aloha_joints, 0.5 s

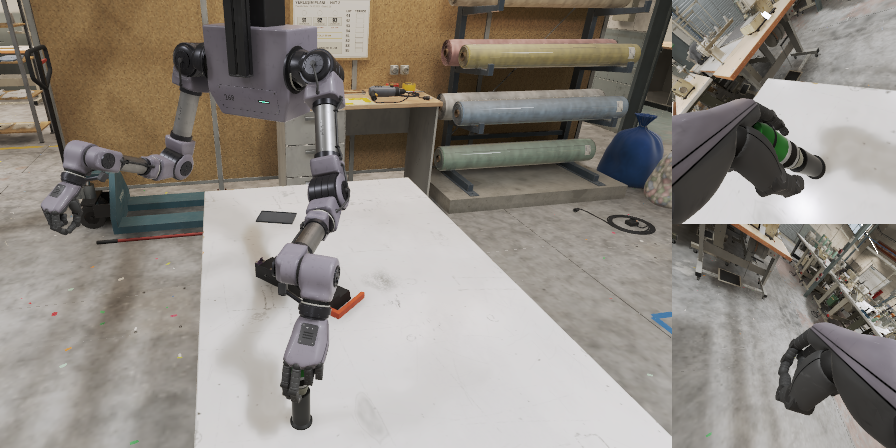R joints 5 13 111 11 -79 5, 500 -330 208, 0 0 -100, 100 0 0, 0, tips 16 41 108, 21 50 109, 5 44 70, -11 40 62, -27 38 56. L joints 30 20 57 18 -56 -2, 607 472 121, -8 -1 -100, -98 -17 8, 62, tips 15 -8 124, 24 -85 125, 5 -85 125, -11 -40 66, -27 -37 60. Torso joints 563. Base. Camera 1213 836 831, -81 -39 -45, -44 90 2
[0.527, 0.353, 0.989, 0.313, -0.977, -0.029, 0.64, 0.015, -0.008, 0.124, 0.024, -0.085, 0.125, 0.005, -0.085, 0.125, -0.011, -0.040, 0.066, -0.027, -0.037, 0.060, 0.092, 0.229, 1.932, 0.201, -1.370, 0.080, 0.00, 0.016, 0.041, 0.108, 0.021, 0.050, 0.109, 0.005, 0.044, 0.070, -0.011, 0.040, 0.062, -0.027, 0.038, 0.056, 0.563, 0.000, 0.000, 0.000]

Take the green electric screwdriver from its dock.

[0.525, 0.350, 0.975, 0.313, -0.960, -0.032, 0.64, 0.015, -0.009, 0.124, 0.024, -0.085, 0.125, 0.005, -0.085, 0.125, -0.011, -0.040, 0.066, -0.027, -0.037, 0.060, 0.091, 0.230, 1.933, 0.201, -1.371, 0.081, 0.00, 0.016, 0.042, 0.107, 0.021, 0.049, 0.108, 0.005, 0.044, 0.070, -0.012, 0.040, 0.062, -0.027, 0.038, 0.056, 0.563, 0.000, 0.000, 0.000]
